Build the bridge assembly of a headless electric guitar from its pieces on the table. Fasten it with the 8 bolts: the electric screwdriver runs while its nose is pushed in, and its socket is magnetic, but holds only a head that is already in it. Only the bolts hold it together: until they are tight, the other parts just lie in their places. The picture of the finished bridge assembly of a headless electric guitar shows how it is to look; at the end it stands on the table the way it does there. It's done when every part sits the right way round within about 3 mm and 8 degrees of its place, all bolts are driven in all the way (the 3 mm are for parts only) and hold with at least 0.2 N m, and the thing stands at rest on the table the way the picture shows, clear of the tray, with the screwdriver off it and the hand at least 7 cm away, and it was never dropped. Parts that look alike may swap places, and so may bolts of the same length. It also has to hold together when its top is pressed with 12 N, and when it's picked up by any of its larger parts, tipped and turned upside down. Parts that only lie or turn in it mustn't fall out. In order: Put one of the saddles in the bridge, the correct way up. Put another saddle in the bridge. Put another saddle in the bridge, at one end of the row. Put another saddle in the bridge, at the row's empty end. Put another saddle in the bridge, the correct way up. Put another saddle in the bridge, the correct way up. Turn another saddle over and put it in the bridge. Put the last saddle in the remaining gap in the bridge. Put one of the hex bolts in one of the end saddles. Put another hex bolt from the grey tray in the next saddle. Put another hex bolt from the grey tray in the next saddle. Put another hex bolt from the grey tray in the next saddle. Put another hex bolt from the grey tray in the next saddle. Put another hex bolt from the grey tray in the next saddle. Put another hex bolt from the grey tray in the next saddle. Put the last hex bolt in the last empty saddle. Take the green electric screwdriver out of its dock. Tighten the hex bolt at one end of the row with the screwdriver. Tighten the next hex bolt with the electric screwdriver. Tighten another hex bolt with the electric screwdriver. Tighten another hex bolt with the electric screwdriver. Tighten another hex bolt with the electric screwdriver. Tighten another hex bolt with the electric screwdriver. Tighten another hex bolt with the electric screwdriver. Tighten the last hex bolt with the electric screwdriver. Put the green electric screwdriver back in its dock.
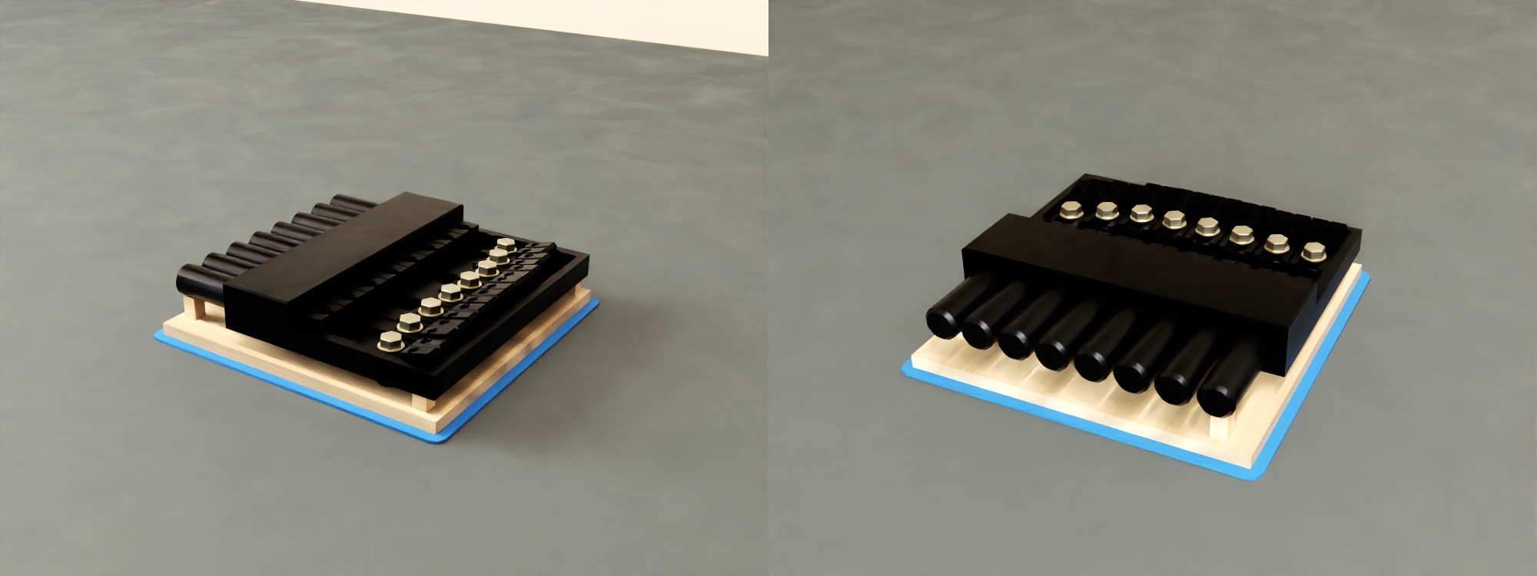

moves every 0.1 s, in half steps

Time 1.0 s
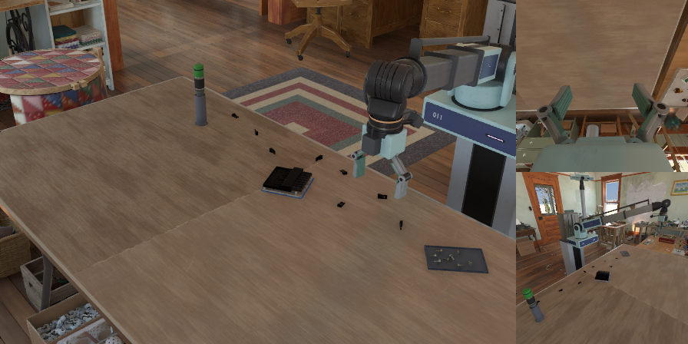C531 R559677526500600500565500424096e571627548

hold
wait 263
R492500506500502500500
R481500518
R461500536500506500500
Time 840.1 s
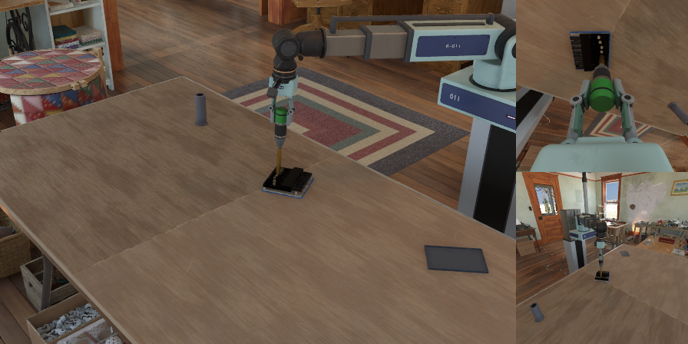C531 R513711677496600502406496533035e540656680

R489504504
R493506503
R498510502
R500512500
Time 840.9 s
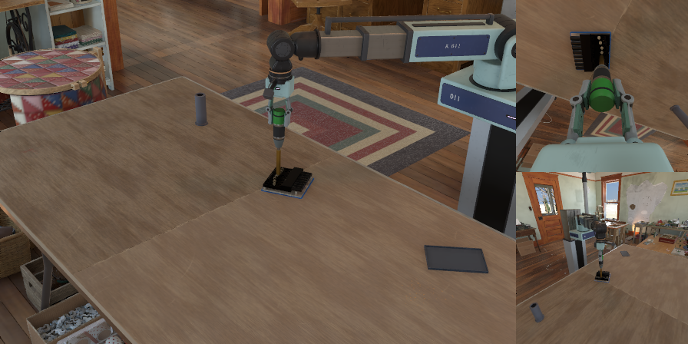C531 R512713678499600501406499533035e537657681

R498508500
hold
R500508500
hold
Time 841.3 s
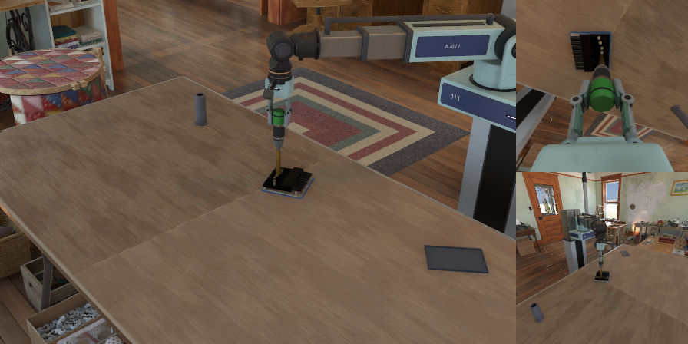C531 R512713678499600501406499533035e537657681

R500508502
hold
hold
R498508500
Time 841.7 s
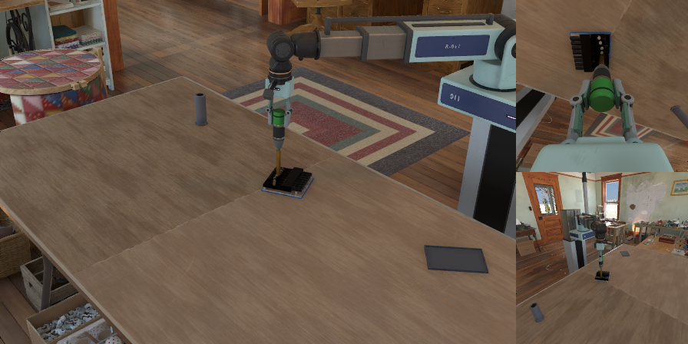C531 R512713678499600501406499533035e537657682

hold
hold
R500508500
hold
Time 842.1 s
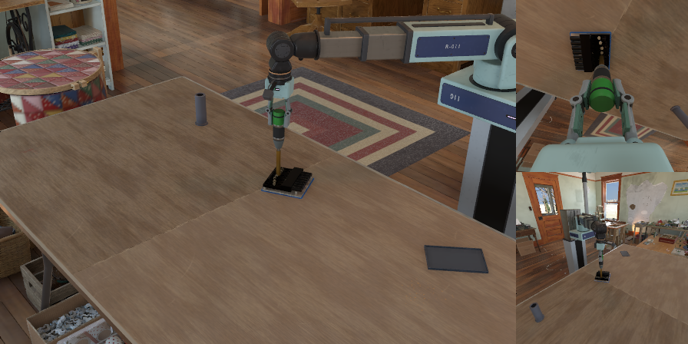C531 R512713678500600501406499533035e537657681

hold
hold
R500508500
hold
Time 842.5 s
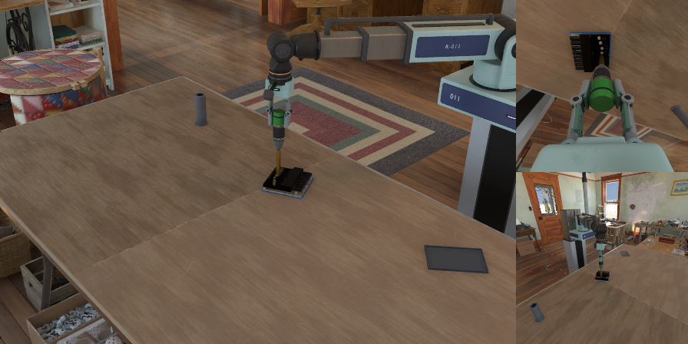C531 R512713678499600501406499533035e537657681

hold
R500508502
hold
R498508502
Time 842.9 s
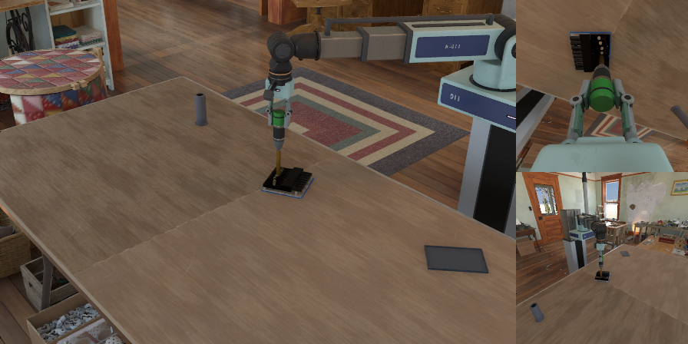C531 R512714678499600501406499533035e537658681

R498508500
hold
hold
hold
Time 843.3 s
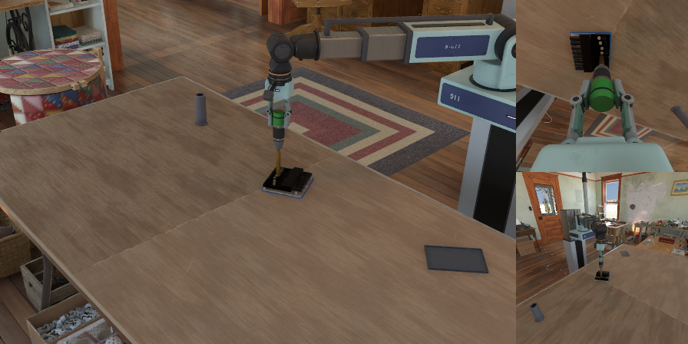C531 R512714678499600501406499533035e537658681

hold
hold
hold
hold
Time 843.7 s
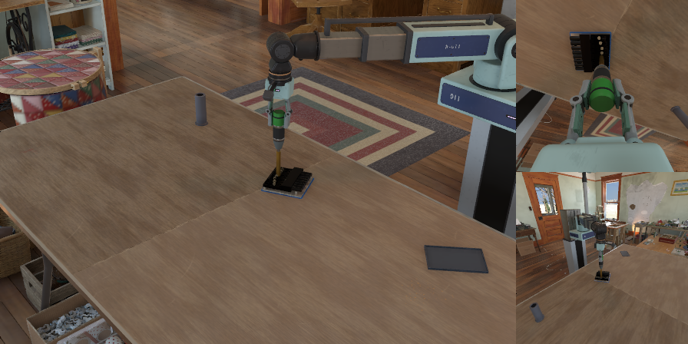C531 R512714678499600501405499533035e537658681

hold
hold
hold
hold
hold
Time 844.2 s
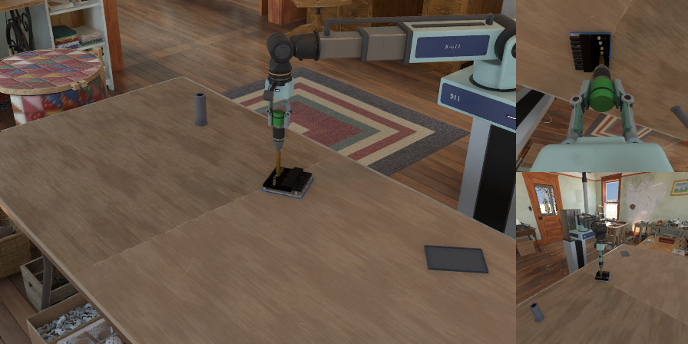C531 R512714678499600501406499533035e537658681

hold
hold
hold
hold
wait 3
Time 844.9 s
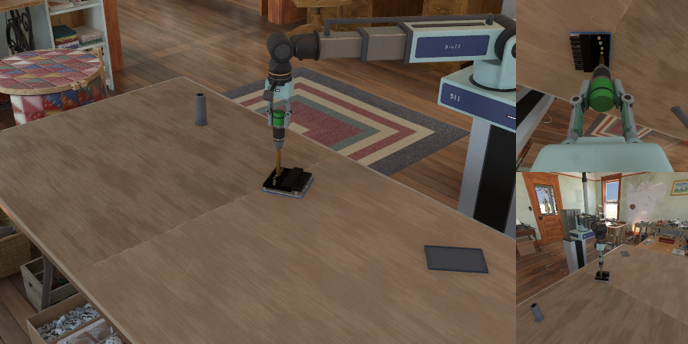C531 R512714678499600501406499533035e537658681

hold
hold
hold
hold
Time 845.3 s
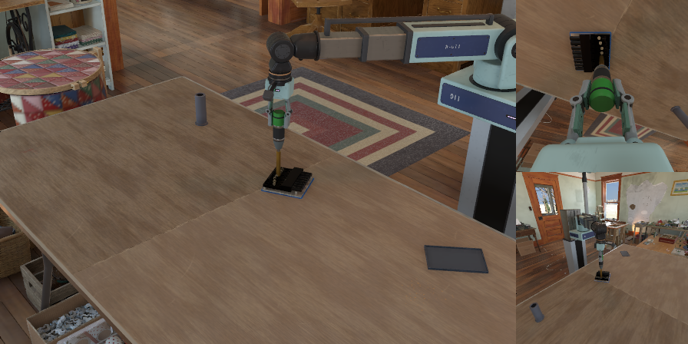C531 R512714678499600501406499533035e537658681

hold
hold
hold
hold
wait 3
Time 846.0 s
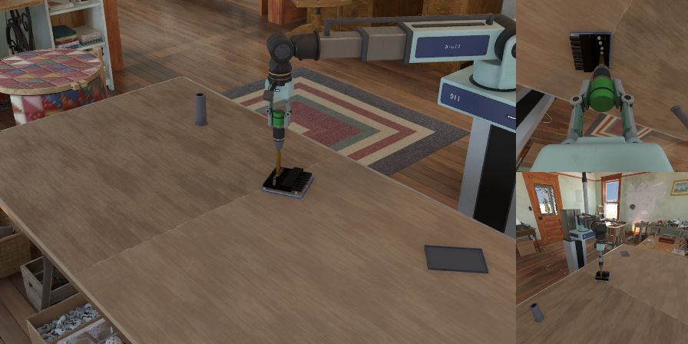C531 R512714678499600501406499533035e537658681

hold
hold
hold
hold
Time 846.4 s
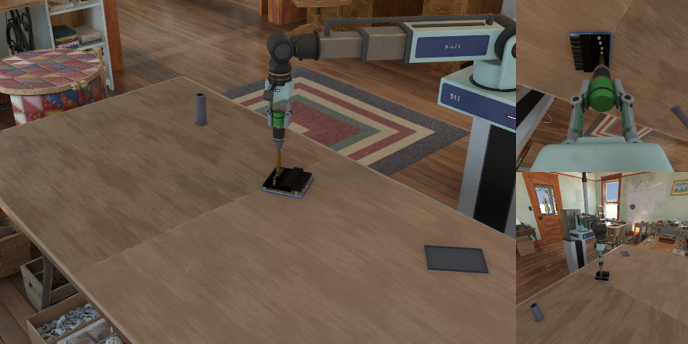C531 R512714678499600501406499533035e537658681

hold
hold
hold
hold
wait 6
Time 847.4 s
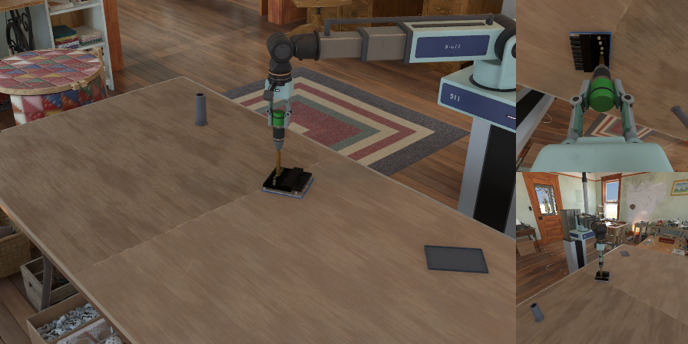C531 R512714678499600501406499533035e537658681

hold
hold
hold
hold
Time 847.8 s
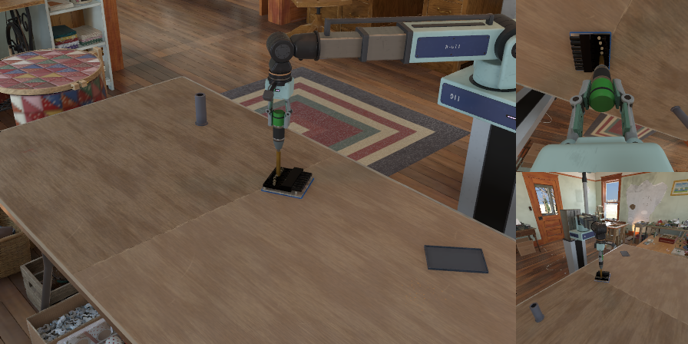C531 R512714678499600501406499533035e537658681

hold
hold
hold
hold
hold
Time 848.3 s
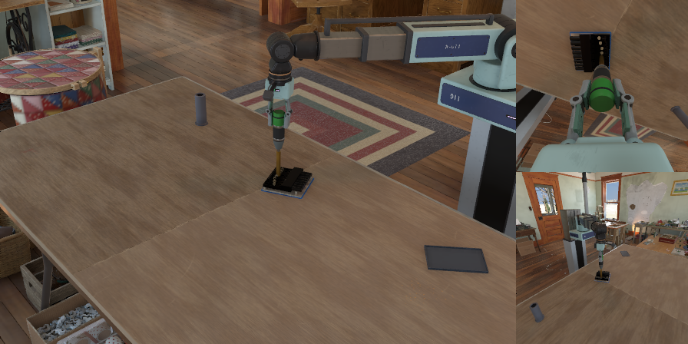C531 R512714678499600501406499533035e537658681

hold
hold
hold
hold
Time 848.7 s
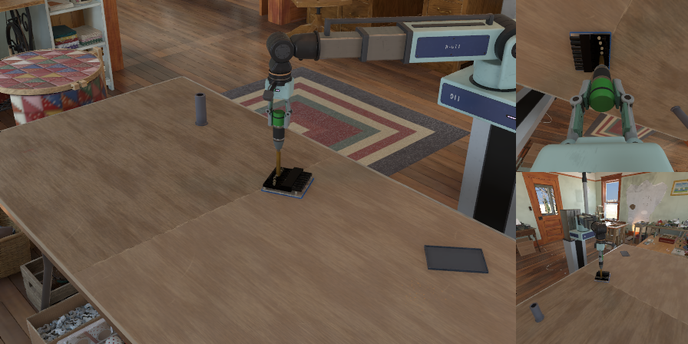C531 R512714678499600501406499533035e537658681

hold
hold
hold
hold
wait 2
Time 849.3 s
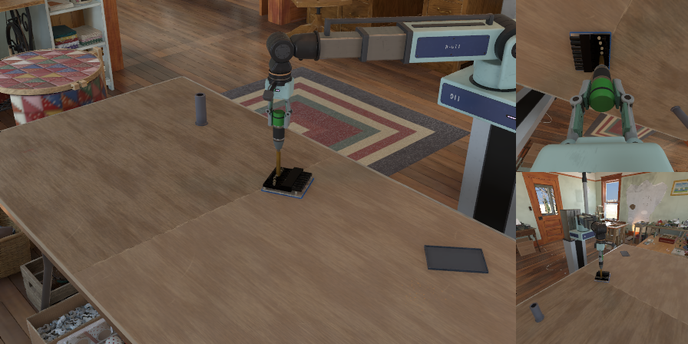C531 R512714678499600501406499533035e537658681

hold
hold
hold
hold
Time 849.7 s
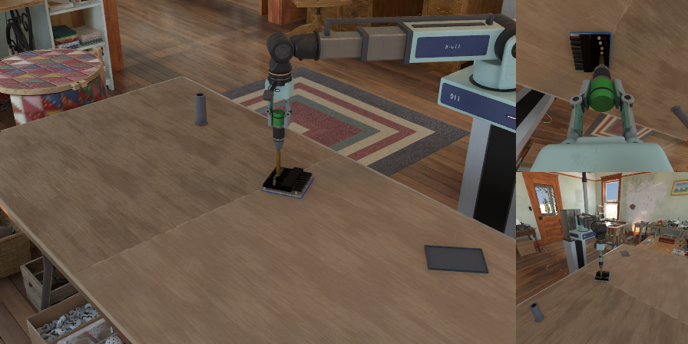C531 R512714678499600501406499533035e537658681

hold
hold
hold
hold
hold
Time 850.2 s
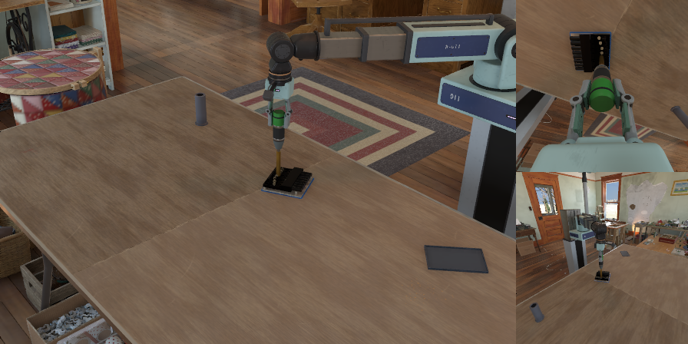C531 R512714678499600501406499533035e537658681

hold
hold
hold
hold
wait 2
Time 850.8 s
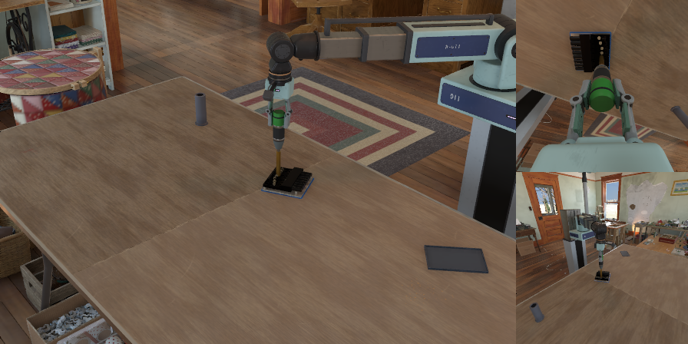C531 R512714678499600501406499533035e537658681

hold
hold
hold
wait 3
R500500500
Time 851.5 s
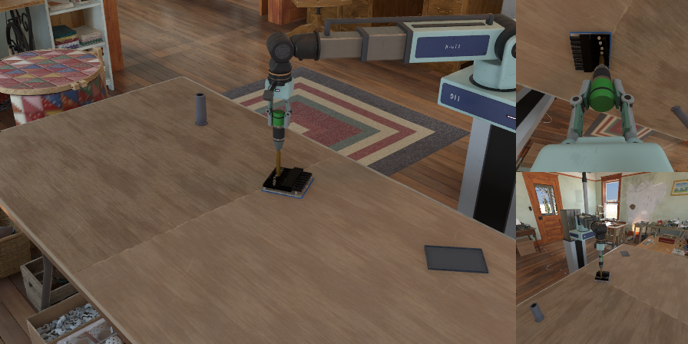C531 R512714678499600501406499533035e537658681

R500490500500500500500
R500482500
R498476500
R495474497500500498500
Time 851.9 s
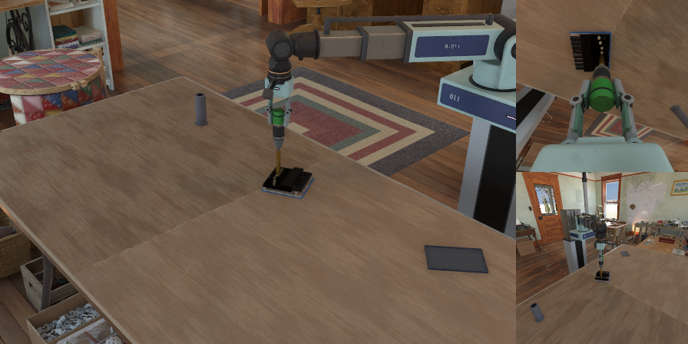C531 R512712678500600501406499533035e537656681

R491482496501500496500
R481492492502500492500
R476496488501500488500
R476498488501500488500
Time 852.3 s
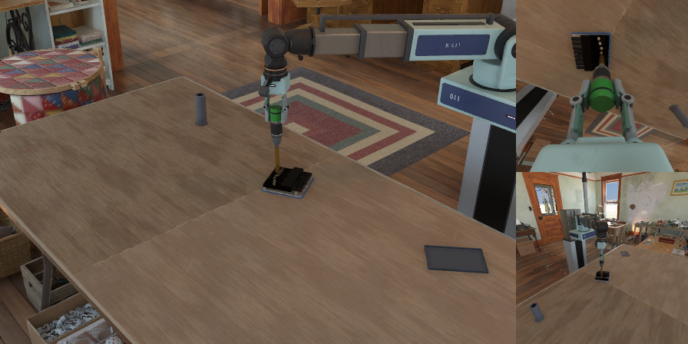C531 R509710676503600502406503533035e532654680

R480500489500500490500
hold
R495498497
hold
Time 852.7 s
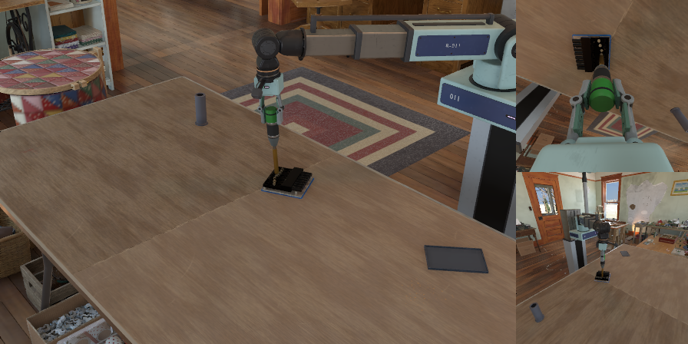C531 R507710675508600502406507533035e527654678

hold
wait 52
R500498498
R499498496500498498500
R497500493
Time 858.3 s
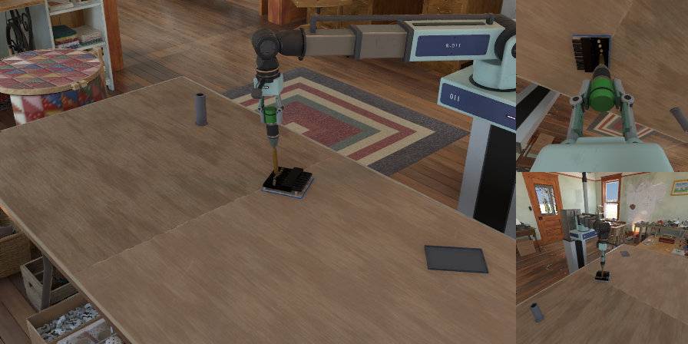C531 R507710675508600502406507533035e527654678

R497502493
R499502496
R500502498
R500502500
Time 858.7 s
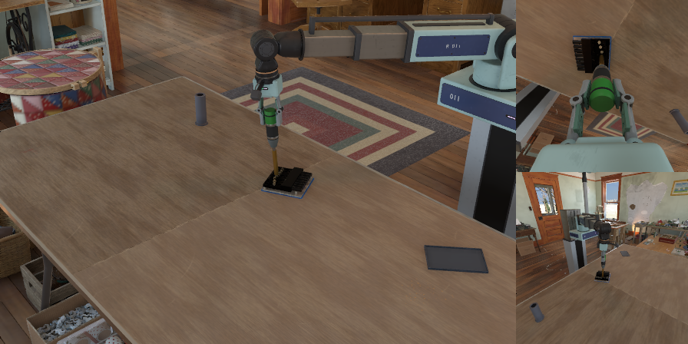C531 R506711674509600502406508532035e526655677

R500504500
R500504500
R502506500500502502500
R504506501
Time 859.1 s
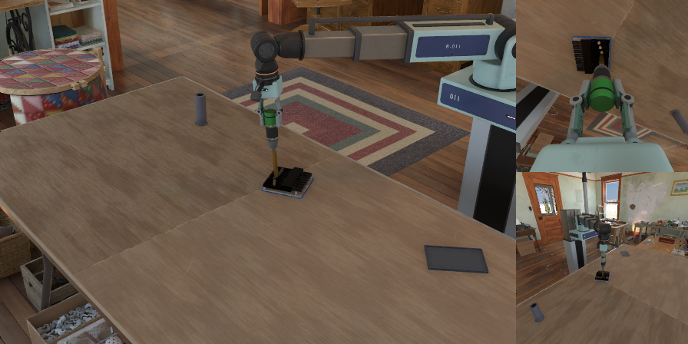C531 R506711674508600502406507532035e526656677

R504508501
R502512500
R500514500
R504512501
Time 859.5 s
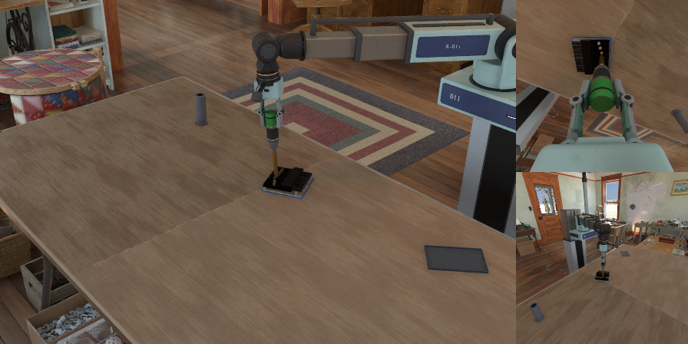C531 R507712674508600501406507533035e527656678

R508510502501500504500
R512506501501500506500
R514506501498500508500
R514506503498500508500
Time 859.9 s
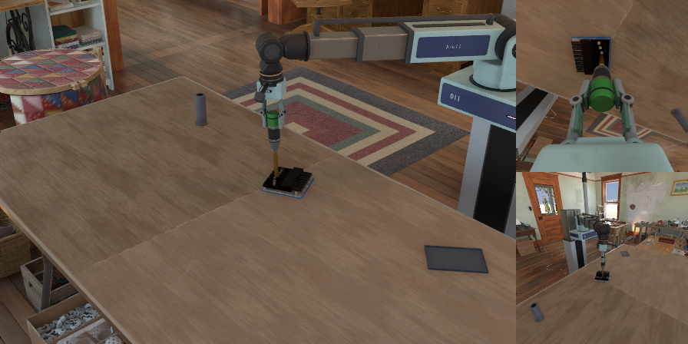C531 R508713674505600502406504533035e530657678

R514506503498500508500
R514506501498500508500
R510506500501500506500
R506508499
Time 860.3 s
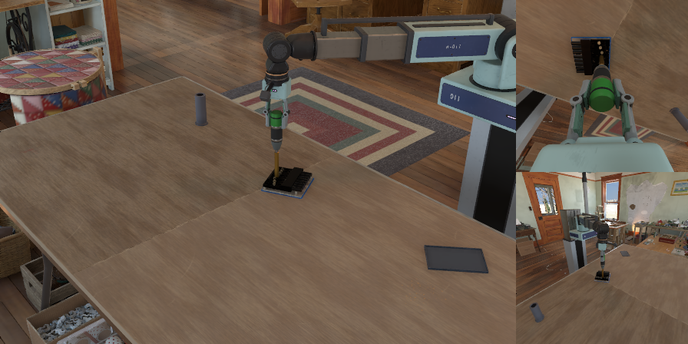C531 R511713675500600501406500533035e535657679

R502508500
hold
hold
R500508500500500500500
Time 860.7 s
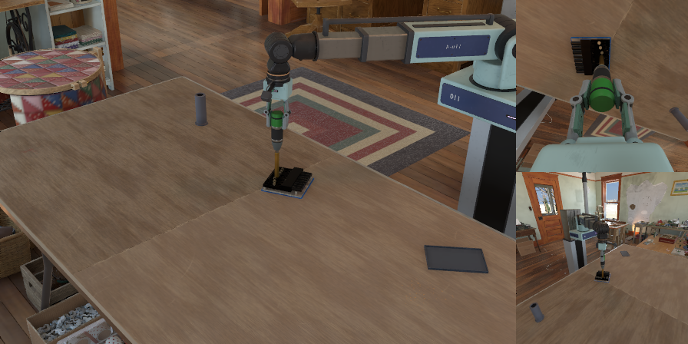C531 R511713674499600501406499533035e536657679

hold
hold
R500508500
hold
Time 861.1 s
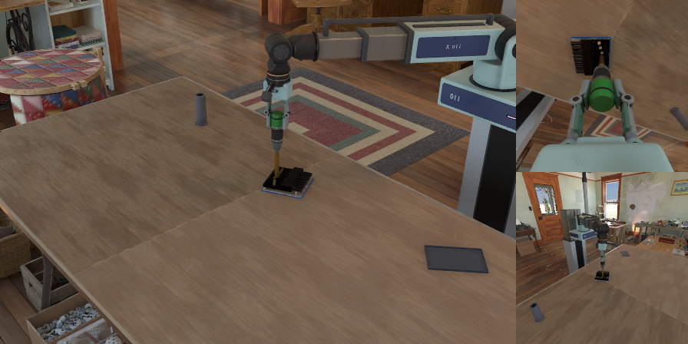C531 R511713674499600501406499533035e536657679

hold
R500508500
hold
R500508500
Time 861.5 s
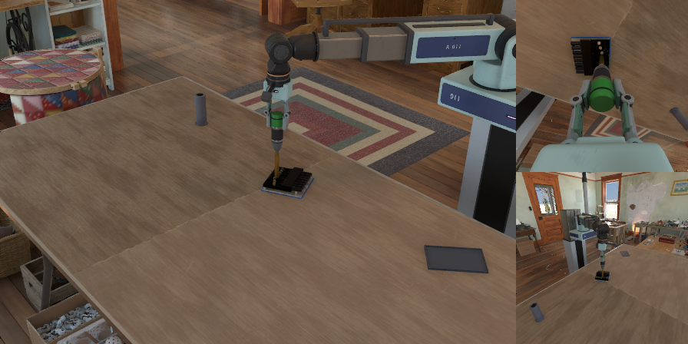C531 R511713675499600501406499533035e536657679

hold
R500510500
hold
hold
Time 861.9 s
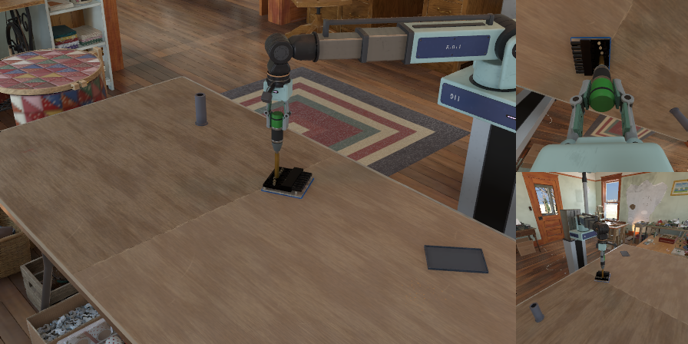C531 R511714675499600501406499533035e536658679

hold
hold
hold
hold
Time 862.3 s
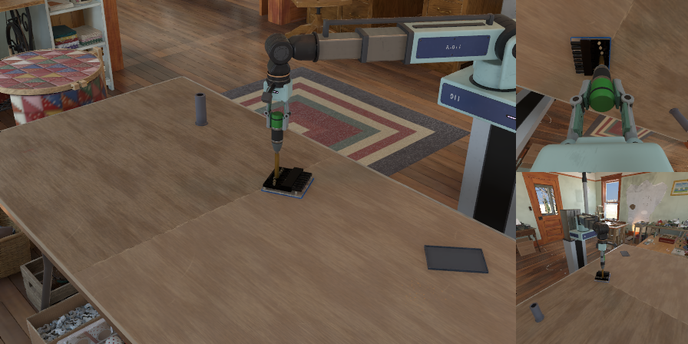C531 R511714675499600501405499532035e536658679

hold
hold
hold
hold
hold
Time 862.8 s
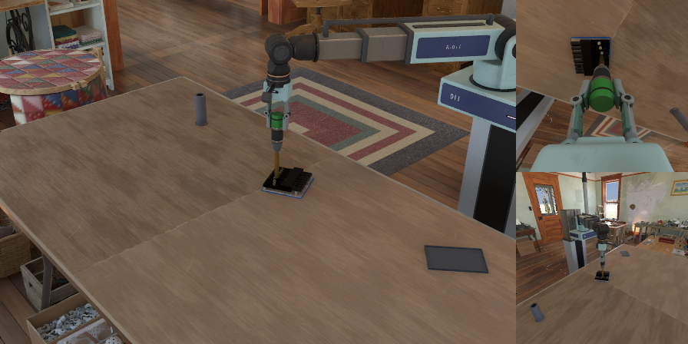C531 R511714675499600501406499533035e536658679

hold
hold
hold
hold
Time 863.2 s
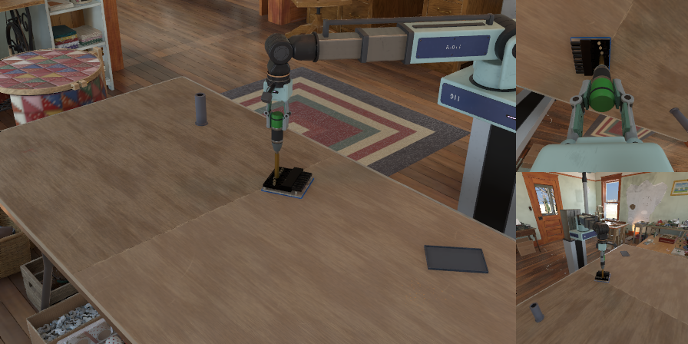C531 R511714675499600501406499533035e536658679

hold
hold
hold
hold
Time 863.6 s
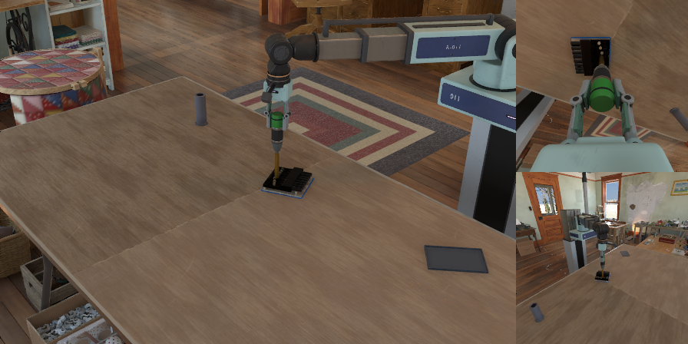C531 R511714675499600501406499533035e536658679

hold
hold
hold
hold
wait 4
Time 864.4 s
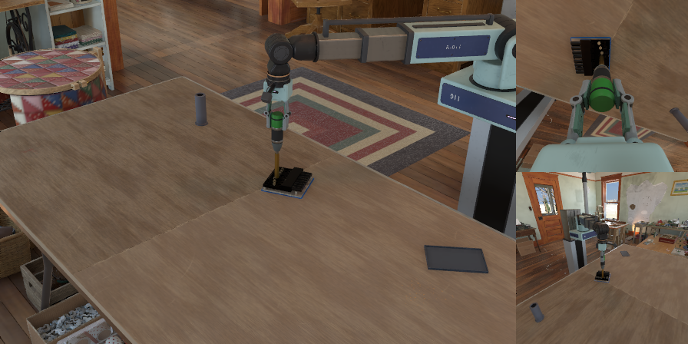C531 R511714675499600501406499533035e536658679

hold
hold
hold
hold
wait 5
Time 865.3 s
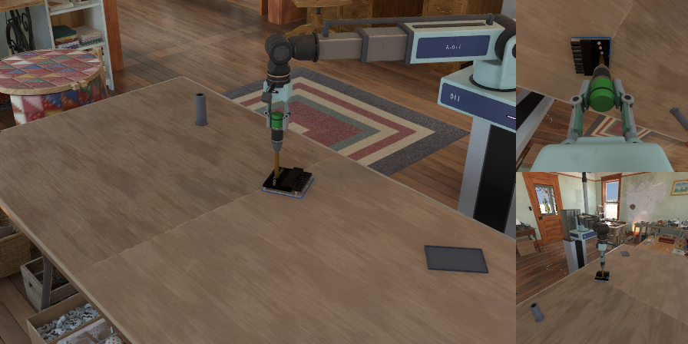C531 R511714675499600501406499533035e536658679

hold
hold
hold
hold
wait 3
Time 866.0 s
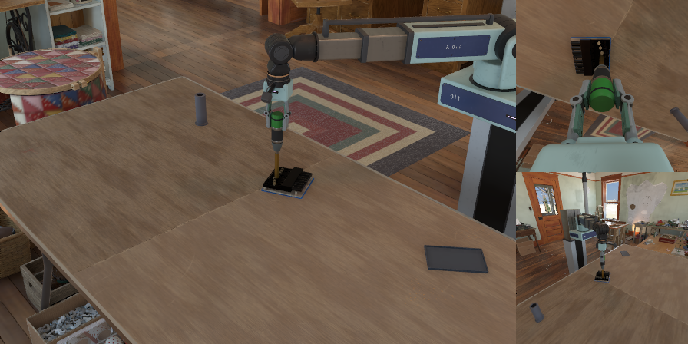C531 R511714675499600501406499533035e536658679

hold
hold
hold
hold
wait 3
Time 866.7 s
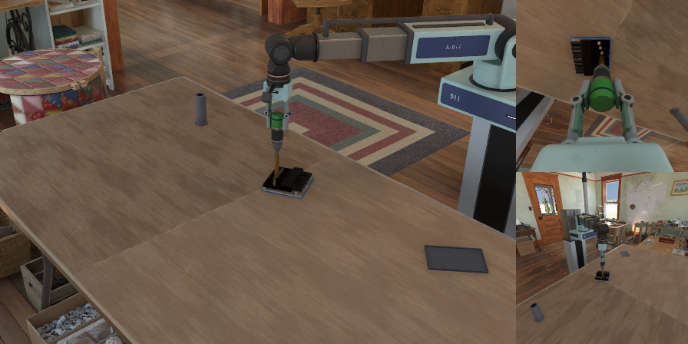C531 R511714675499600501406499533035e536658679

hold
hold
hold
hold
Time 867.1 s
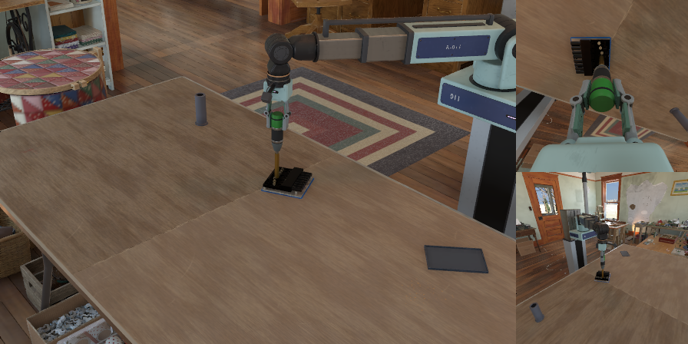C531 R511714675499600501406499533035e536658679

hold
hold
hold
R500502500
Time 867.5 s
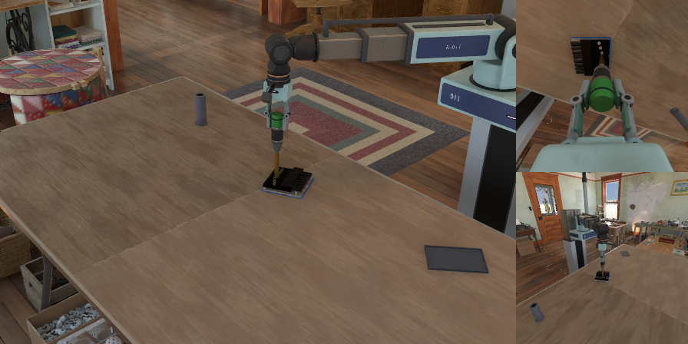C531 R511714675499600501406499533035e536658679

R500494500
R500484500
R498476500
R497472497500500498500
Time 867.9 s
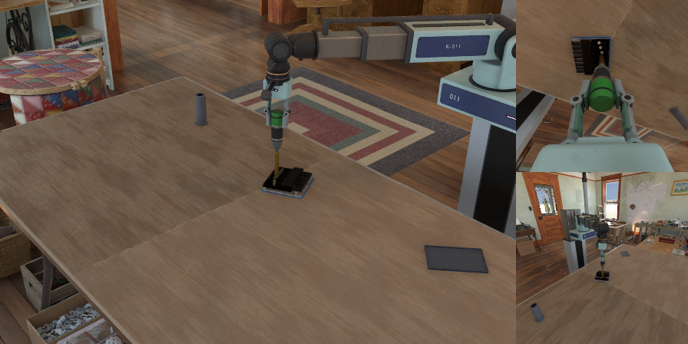C531 R511711674500600501406499533035e536656679

R493478496501500496500
R483490494500500492500
R475496492499500487500
R473498492499500487500
